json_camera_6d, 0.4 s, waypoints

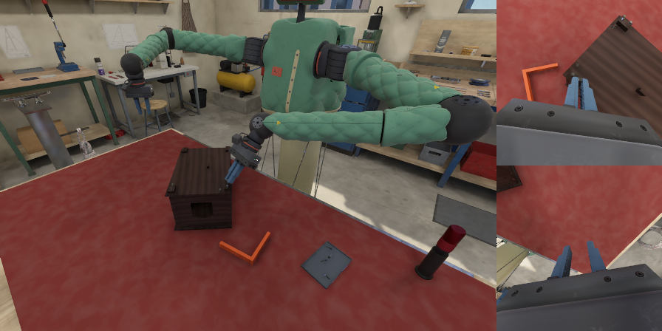R -493 -256 1068, -1 83 56, -100 4 -7, 30. L -62 45 767, -52 84 15, -56 -47 68, 6. Base. Camera 1434, 1 -83 -56
{"right": {"position": [-0.493, -0.256, 1.068], "rotation": [0.077, 0.560, -0.825, -0.997, 0.037, -0.068], "gripper": 0.030}, "left": {"position": [-0.062, 0.045, 0.767], "rotation": [-0.644, -0.274, -0.715, -0.559, -0.470, 0.683], "gripper": 0.006}, "base": [0.000, 0.000, 0.000]}

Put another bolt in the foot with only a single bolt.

{"right": {"position": [-0.493, -0.256, 1.068], "rotation": [0.077, 0.560, -0.825, -0.997, 0.038, -0.068], "gripper": 0.030}, "left": {"position": [-0.061, 0.046, 0.769], "rotation": [-0.643, -0.275, -0.715, -0.559, -0.469, 0.683], "gripper": 0.000}, "base": [0.000, 0.000, 0.000]}
